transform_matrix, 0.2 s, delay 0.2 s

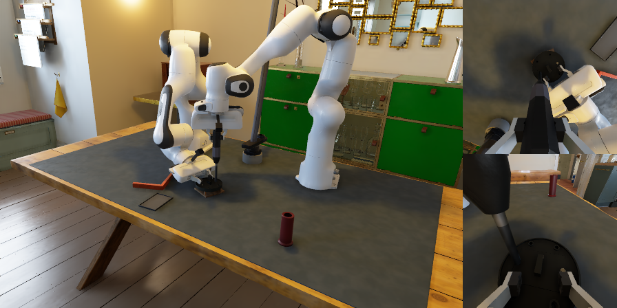R 396 -1 47, 16 93 -34, 99 -17 0, 44. L 369 37 231, 0 -1 -100, 64 -76 1, 32. Camera 1394 771 633, -79 -51 -35, -55 83 3
right matrix: 0.058 0.985 0.161 0.396 0.331 -0.171 0.928 -0.001 0.942 0.000 -0.336 0.047; gripper: 0.044
left matrix: 0.765 0.644 0.000 0.369 0.644 -0.765 -0.008 0.037 -0.006 0.006 -1.000 0.231; gripper: 0.032

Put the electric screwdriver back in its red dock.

right matrix: 0.061 0.985 0.160 0.396 0.334 -0.171 0.927 -0.002 0.940 -0.003 -0.340 0.045
left matrix: 0.766 0.643 0.000 0.371 0.643 -0.765 -0.008 0.038 -0.005 0.006 -1.000 0.278; gripper: 0.000
